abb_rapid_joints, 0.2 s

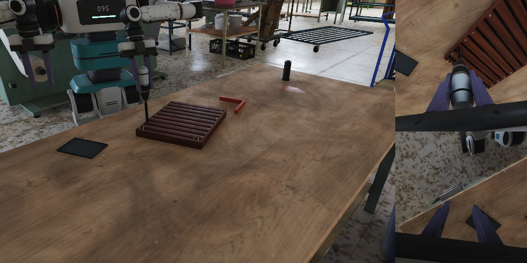R joints 75 70 -61 126 -85 105 -104, 350 -301 208, 0 0 -100, 34 94 0, 51. L joints 93 19 -90 99 -107 87 -99, 506 31 181, 34 0 -94, 0 100 0, 37. Torso joints 345. Base. Camera 1524 -322 559, -77 44 -47, 49 87 0
T_ROB_R: MoveAbsJ [75.1,70.3,-61.0,126.3,-85.1,104.8,-104.4], vmax, fine, tool0;
T_ROB_R: g_MoveTo 51.5;
T_ROB_L: MoveAbsJ [92.6,18.9,-90.4,99.3,-107.1,86.8,-99.1], vmax, fine, tool0;
T_ROB_L: g_MoveTo 36.9;
Set_torso [344.8];
Set_base [0.0,0.0,0.0];

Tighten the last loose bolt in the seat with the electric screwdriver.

T_ROB_L: MoveAbsJ [92.6,19.0,-90.3,99.4,-107.0,86.7,-99.1], vmax, fine, tool0;
T_ROB_L: g_MoveTo 0.5;
